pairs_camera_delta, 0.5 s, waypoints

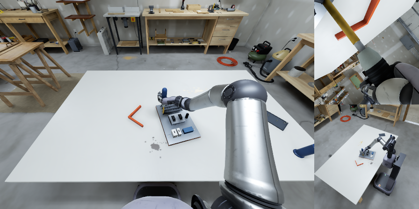R 31 -62 688, -38 -64 67, -91 41 -12, 0, tips 14 55 99, 17 60 105, 4 32 102, -11 49 102. Base. Head 0 50. Camera 1409, 0 -65 -76

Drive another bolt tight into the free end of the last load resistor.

position x=+1 y=+2 z=+2 rotation rx=-0.2 ry=+0.1 rz=+0.0 thumb thumb_x=+1 thumb_y=+13 thumb_z=-8 index index_x=+0 index_y=-7 index_z=-1 middle middle_x=+1 middle_y=-3 middle_z=-2 ring ring_x=+0 ring_y=+1 ring_z=+0
